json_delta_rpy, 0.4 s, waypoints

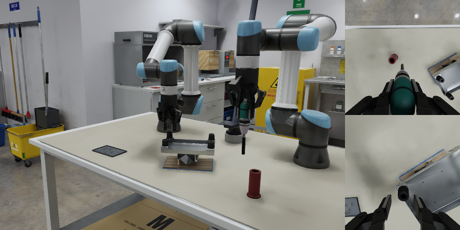R 423 -103 150, 0 0 -100, 1 100 0, 46. L 504 310 288, 0 1 -100, -1 -100 -1, 35. Camera 1437 778 503, -74 -63 -22, -65 76 0

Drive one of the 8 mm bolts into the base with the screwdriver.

{"right": {"position": {"x": 14.0, "y": -40.5, "z": 31.8}, "rotation": {"roll": 0.1, "pitch": -0.1, "yaw": -10.0}, "grip": 0.01}, "left": {"position": {"x": -14.4, "y": -88.3, "z": 26.9}, "rotation": {"roll": -0.4, "pitch": 0.1, "yaw": 0.0}, "grip": 0.30}}
